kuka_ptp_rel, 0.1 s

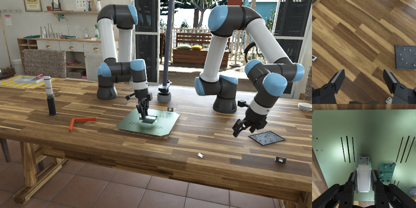R joints 32 17 119 140 84 125, 416 -14 822, 2 13 -99, -100 5 -1, 31. L joints -25 21 100 97 87 13, 559 489 860, -34 -22 -91, -62 78 4, 85. Camera 1522 347 1338, -90 -24 -37, -26 96 1

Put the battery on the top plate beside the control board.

R: GRIP(20.2)
L: PTP_REL {A1 -1.52, A2 -0.04, A3 0.94, A4 3.94, A5 0.44, A6 -3.44}
